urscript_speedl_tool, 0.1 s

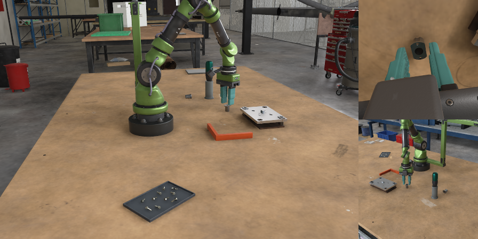R 202 393 1421, 0 100 0, 62 0 -79, 31. Camera 1199, -1 32 95, 100 2 0

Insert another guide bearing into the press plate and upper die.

speedl(in_tool([0.000, 0.000, 0.010, 0.00, 0.00, 0.00]), a=5)
rq_move(171)
